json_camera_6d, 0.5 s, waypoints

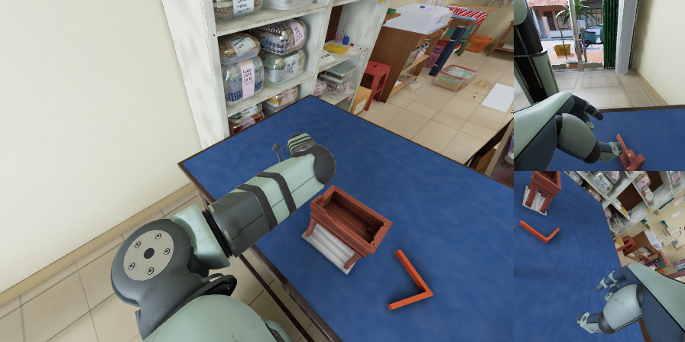R 684 339 170, 0 67 74, 6 -74 67, 26, tips 13 13 105, 12 66 106, 5 36 62, -8 34 55. L -12 60 740, -61 21 77, 48 -67 56, 27, tips 13 -12 105, 13 -66 105, 5 -37 62, -8 -34 55. Base. Head 48 48. Camera 1437, 0 -67 -74
{"right": {"position": [0.684, 0.339, 0.170], "rotation": [-0.998, -0.044, 0.037, 0.058, -0.743, 0.666], "gripper": 0.026, "thumb": [0.013, 0.013, 0.105], "index": [0.012, 0.066, 0.106], "middle": [0.005, 0.036, 0.062], "ring": [-0.008, 0.034, 0.055]}, "left": {"position": [-0.012, 0.060, 0.740], "rotation": [-0.632, -0.710, -0.311, 0.481, -0.674, 0.561], "gripper": 0.027, "thumb": [0.013, -0.012, 0.105], "index": [0.013, -0.066, 0.105], "middle": [0.005, -0.037, 0.062], "ring": [-0.008, -0.034, 0.055]}, "base": [0.000, 0.000, 0.000], "head": [0.841, 0.837]}

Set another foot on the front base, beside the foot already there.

{"right": {"position": [0.684, 0.338, 0.171], "rotation": [-0.998, -0.044, 0.037, 0.057, -0.743, 0.667], "gripper": 0.026, "thumb": [0.013, 0.012, 0.105], "index": [0.012, 0.066, 0.106], "middle": [0.006, 0.036, 0.062], "ring": [-0.008, 0.034, 0.055]}, "left": {"position": [0.011, 0.061, 0.771], "rotation": [-0.601, -0.749, -0.279, 0.527, -0.633, 0.567], "gripper": 0.027, "thumb": [0.013, -0.011, 0.105], "index": [0.013, -0.066, 0.105], "middle": [0.005, -0.037, 0.062], "ring": [-0.008, -0.034, 0.056]}, "base": [0.000, 0.000, 0.000], "head": [0.839, 0.837]}
